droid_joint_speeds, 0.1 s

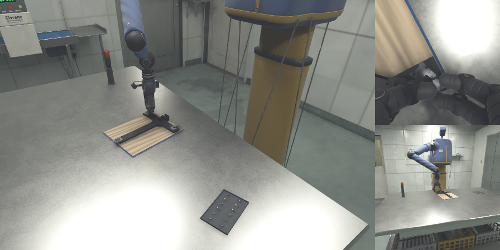R joints 67 42 -110 106 -59 -27 -99, 572 -228 31, 0 -1 -100, -36 -93 1, 0, tips 0 -12 159, 15 11 161, -15 5 158. Torso joints 938. Base. Camera 1068 824 669, -48 -69 -54, -82 57 0

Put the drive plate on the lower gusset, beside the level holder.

[-0.01, 0.00, 0.00, -0.01, 0.01, -0.01, -0.01, 1.00, 0.000, 0.000, 0.000, 0.000, 0.000, 0.000, 0.000, 0.000, 0.000, 0.000, 0.000, 0.000, 0.00]
